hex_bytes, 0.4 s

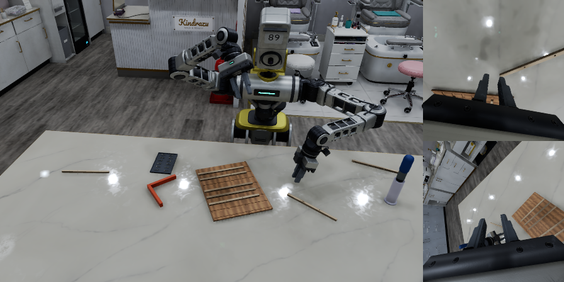R 110 482 991, 27 70 -66, -83 52 22, 32. L 352 869 1006, -25 97 -3, 10 0 -99, 20. Base. Camera 940, 0 57 82, 100 0 0

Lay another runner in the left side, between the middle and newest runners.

7E17AA82F8197EA7E0B688618037E37F98047D5D067F5800804
